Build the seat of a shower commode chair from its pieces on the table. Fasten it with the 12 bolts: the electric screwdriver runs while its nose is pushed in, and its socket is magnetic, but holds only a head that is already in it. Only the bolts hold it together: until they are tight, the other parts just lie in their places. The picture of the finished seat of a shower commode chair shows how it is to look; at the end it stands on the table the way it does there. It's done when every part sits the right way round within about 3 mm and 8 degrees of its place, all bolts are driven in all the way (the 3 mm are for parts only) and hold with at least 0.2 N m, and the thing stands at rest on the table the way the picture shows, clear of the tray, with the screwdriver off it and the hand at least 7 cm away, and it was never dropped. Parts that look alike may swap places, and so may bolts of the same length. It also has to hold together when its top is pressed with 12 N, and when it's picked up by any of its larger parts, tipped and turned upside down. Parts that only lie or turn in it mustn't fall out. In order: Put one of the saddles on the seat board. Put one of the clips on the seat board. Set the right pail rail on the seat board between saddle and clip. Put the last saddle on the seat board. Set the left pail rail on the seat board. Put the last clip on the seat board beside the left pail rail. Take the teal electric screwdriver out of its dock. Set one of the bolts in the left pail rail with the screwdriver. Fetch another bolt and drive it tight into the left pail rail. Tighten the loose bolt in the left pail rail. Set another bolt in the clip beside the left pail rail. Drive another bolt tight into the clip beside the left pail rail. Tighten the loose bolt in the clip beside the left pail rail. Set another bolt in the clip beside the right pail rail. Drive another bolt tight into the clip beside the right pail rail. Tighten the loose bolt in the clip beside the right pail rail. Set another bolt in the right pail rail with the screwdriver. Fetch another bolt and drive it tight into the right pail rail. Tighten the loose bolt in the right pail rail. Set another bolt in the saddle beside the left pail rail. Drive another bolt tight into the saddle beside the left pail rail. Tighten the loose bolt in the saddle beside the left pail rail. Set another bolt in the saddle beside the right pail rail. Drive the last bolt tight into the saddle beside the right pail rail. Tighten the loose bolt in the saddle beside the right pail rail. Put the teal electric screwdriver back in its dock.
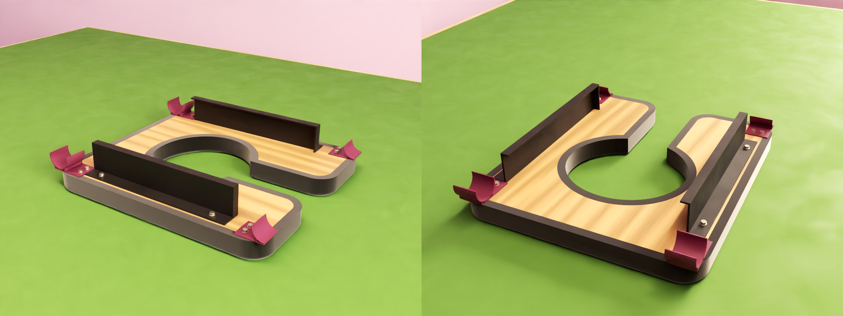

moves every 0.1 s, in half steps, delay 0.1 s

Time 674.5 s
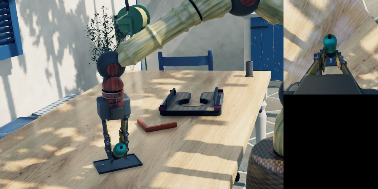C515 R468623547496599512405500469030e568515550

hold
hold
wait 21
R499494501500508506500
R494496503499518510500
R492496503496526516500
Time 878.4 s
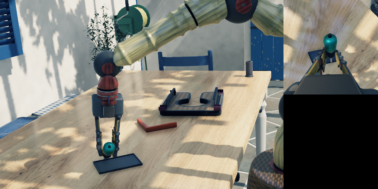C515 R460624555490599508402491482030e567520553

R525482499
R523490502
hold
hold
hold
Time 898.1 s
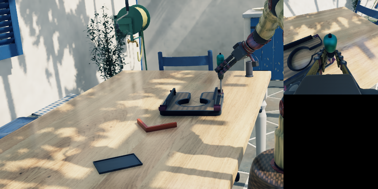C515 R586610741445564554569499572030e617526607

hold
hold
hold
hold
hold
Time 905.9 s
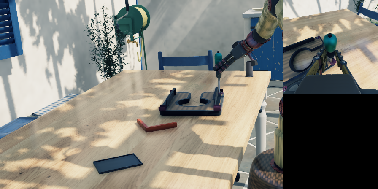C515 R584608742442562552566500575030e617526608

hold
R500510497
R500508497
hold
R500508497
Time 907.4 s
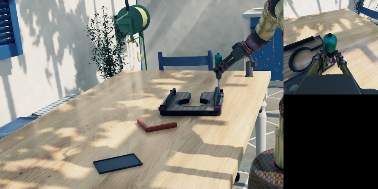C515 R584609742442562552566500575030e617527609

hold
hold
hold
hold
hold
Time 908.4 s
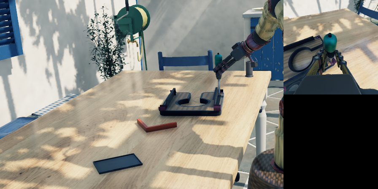C515 R584609742442562552566500575030e617527609

hold
hold
hold
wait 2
R500504497
R500498497
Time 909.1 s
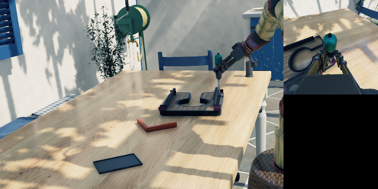C515 R584609742442562552566500575030e617527609

R497496497498500496500
R490494499498500490500
R483498501497500483500
R475500501495500476500
R470502502493500472500
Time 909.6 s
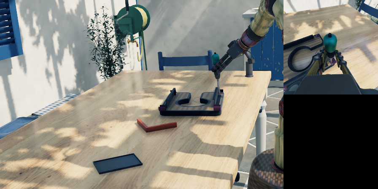C515 R581609743448569550566495575030e615525609

R469504504493500472500
R469506504493498472500
R468504505495498473500
R473502505495500479500
R483496503500500489500
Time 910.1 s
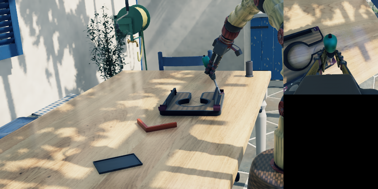C515 R572610744473586544563481576030e605521614

R493490502501498499500
R497486500
hold
hold
hold
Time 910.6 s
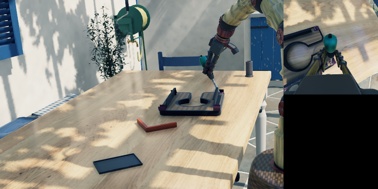C515 R571609745473586544562480576030e604521614

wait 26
R501492496
R501486499
R501478499
R501468499
R503460497
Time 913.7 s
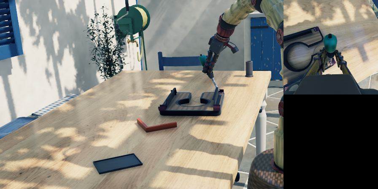C515 R571608745473586544562480576030e604521614

R503456497
R501462496
R500472497
R499480499500500500500
R500486497
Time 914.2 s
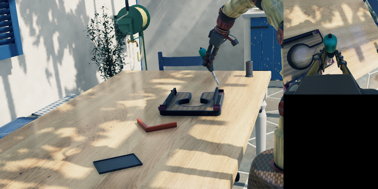C515 R571599745473586544562480576030e605518612

hold
hold
hold
hold
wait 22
B500498500
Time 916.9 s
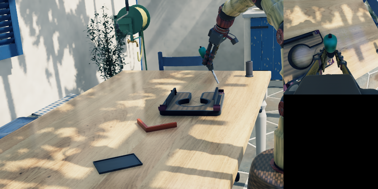C515 R571598745473586544562480576030e605518612

B500492500
B500482500
B500471500
B499461499
B499453499
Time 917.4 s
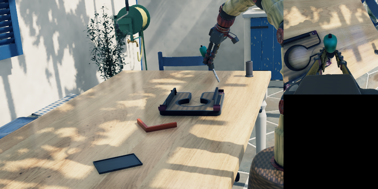C515 R573598751474586544562480576030e607519619

B500446500
B500443500
B499442499
B499442499
B499445499
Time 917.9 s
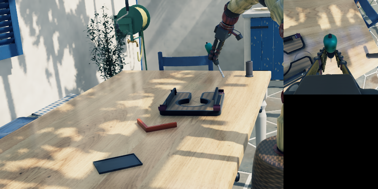C515 R586598781474586544562480576030e620518650

B499451499
B500459500
B500468500
B500478500
B500489500
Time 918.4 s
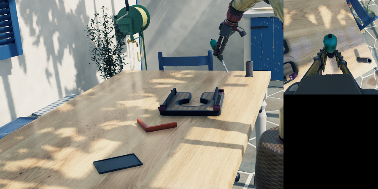C515 R594598800474586544562480576030e627518666

R501494496
hold
hold
hold
hold
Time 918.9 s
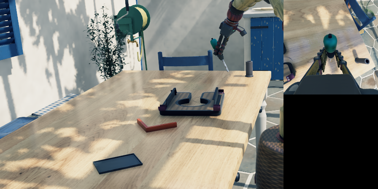C515 R594598802474586544562480576030e628518669

hold
hold
hold
hold
hold
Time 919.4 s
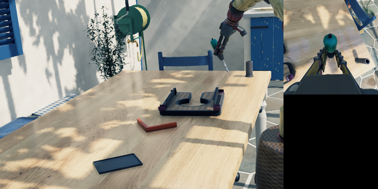C515 R595598802474586544562480576030e628518669

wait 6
R506490500501502501500
R511486502502504504500
R523476513502506507500
R536464526505510510500
R551454539506512511500
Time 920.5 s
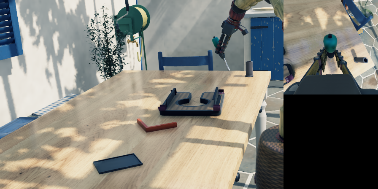C515 R598595805472585546565482573030e629518670

R560448547506516514500
R567452554508516515500
R570460557508516515500
R574466558509516514500
R576468557509518514500
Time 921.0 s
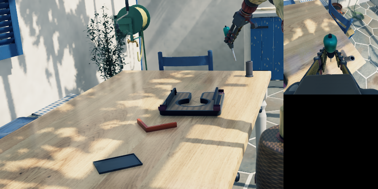C515 R614585819469578554577488563030e635520676

R574472558510518515500
R573476560510518515500
R573484560510518515500
R573492557510518515500
R565506544510516515500
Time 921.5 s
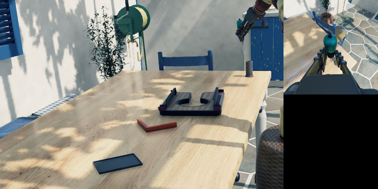C515 R634581836468570564587495549030e643527685

R555518532510516512500
R537524519509512508500
R517524508504506504500
R507522501
R501516499501502501500
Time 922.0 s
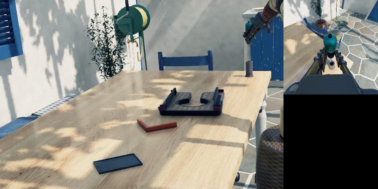C515 R644588843469563571592500540030e648533690

R501508496
hold
hold
hold
hold
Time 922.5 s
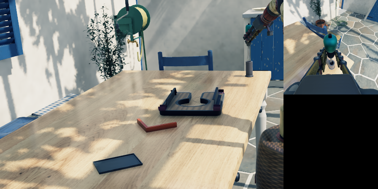C515 R644589843469563572592500539030e648534690

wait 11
R501496499
R501500499499500499500
R503504497
R504508496499500499500
R505516494499500499500
R504522496499500499500
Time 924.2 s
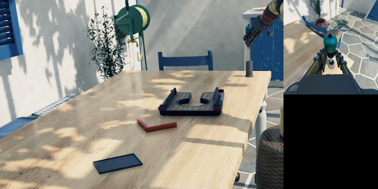C515 R645591843470564571592500539030e648534690

R503528497
R501530499
R501532496500500500500
R501532496
R501536496
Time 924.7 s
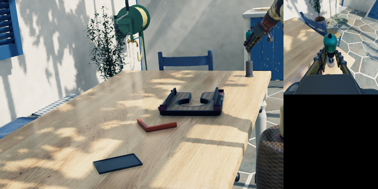C515 R645600843470565570592499539030e649537692

R500536497
R501532496
R501526496
R503520497
R503516497
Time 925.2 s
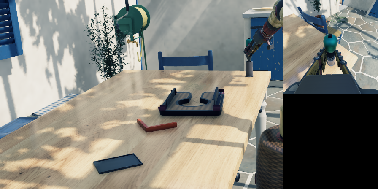C515 R645611843470565570592499539030e649541693

R500510497
R500504497
hold
hold
hold
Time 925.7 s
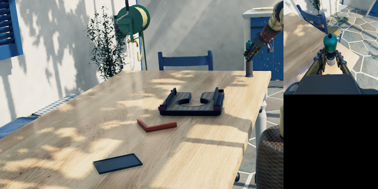C515 R645614843470565570592499539030e649542694

hold
hold
hold
R501496496
R501498496
R501500496
R501502499500500500526
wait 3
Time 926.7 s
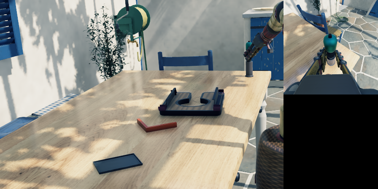C515 R645614843470565570592500540031e649543694

hold
hold
hold
R501496496
hold
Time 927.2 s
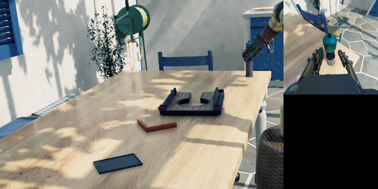C515 R645615843470565570592499539056e649543694

R505488488
R509478478
R514464467
R517456458
R521442448
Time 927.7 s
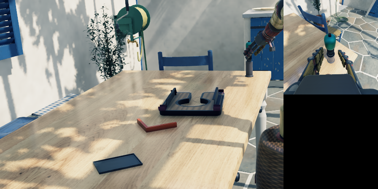C515 R647610839470565570592499539056e649539690

R522432444
R521434448
R518450460
R511472477
R504488493
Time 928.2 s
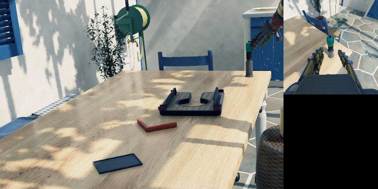C515 R652596826470565570592499539056e650528678

hold
hold
hold
hold
hold
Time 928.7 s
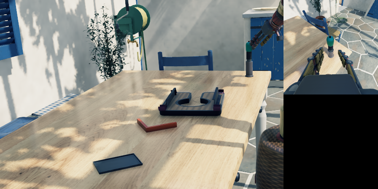C515 R652595827470565570592499539056e650527678

hold
hold
hold
hold
hold
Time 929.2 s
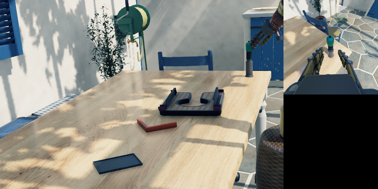C515 R652596827470565570592499539056e650527678

hold
hold
hold
hold
hold
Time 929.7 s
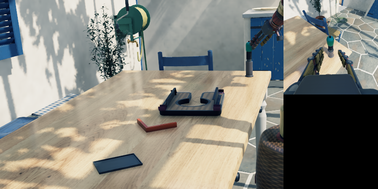C515 R652596826470565570592499539056e650527678

done
